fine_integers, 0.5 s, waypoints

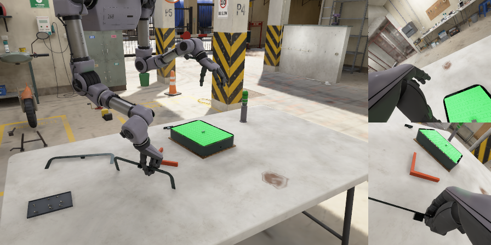R 348 -218 54, -7 -24 -97, 27 93 -25, 0, tips 16 47 122, 21 54 125, 5 50 123, -12 43 56, -28 40 51. L 400 269 321, 8 -2 -100, -98 17 -9, 96, tips 15 13 122, 26 -106 124, 5 -106 125, -16 -106 122, -40 -102 103. Base. Camera 954 -956 641, -47 80 -37, 87 50 -1
34788,-21792,5415,-4338,-30502,3836,0,1552,4678,12161,2106,5434,12523,500,5022,12267,-1181,4326,5579,-2768,3987,5089,40009,26922,32103,-19849,23654,-1047,9600,1525,1259,12249,2593,-10555,12434,500,-10608,12530,-1606,-10580,12189,-3976,-10218,10307,0,0,0

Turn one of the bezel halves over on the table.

34820,-21765,5246,-4345,-30591,3700,0,1770,6050,11545,2010,4268,12062,500,4572,12051,-1172,4326,5593,-2733,3938,5116,39999,26917,32098,-19850,23655,-1047,9600,1517,1259,12247,2632,-10567,12429,500,-10625,12527,-1624,-10596,12184,-3929,-10188,10395,3,25,-1
